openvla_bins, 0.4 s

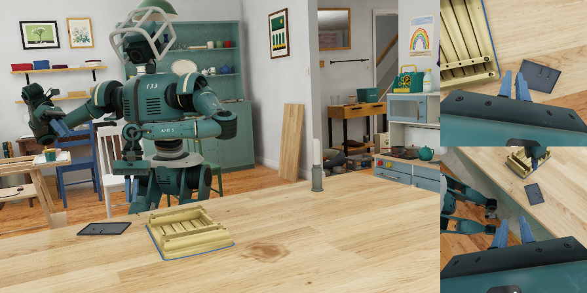R -575 -49 1455, 64 75 -13, -24 3 -97, 24. L -280 165 1240, 0 100 -5, -100 0 5, 10. Base. Camera 447, -8 -98 -16

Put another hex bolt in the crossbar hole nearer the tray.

128 128 128 128 128 128 55 93 139 148 48 139 133 23 128 128 128
